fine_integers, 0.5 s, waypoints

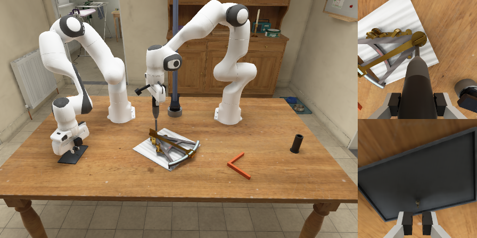R 448 -513 42, 0 0 -100, -91 42 0, 11. L 290 -97 252, 3 -3 -100, -91 -42 -2, 37. Camera 1387 28 822, -85 0 -53, -1 100 1
44756,-51284,4195,16906,-26464,-11,1104,29019,-9710,25156,26407,-16854,710,3748

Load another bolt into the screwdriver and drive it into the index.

44747,-51286,4200,16907,-26464,-11,1104,29391,-9767,24921,26350,-16817,801,2748
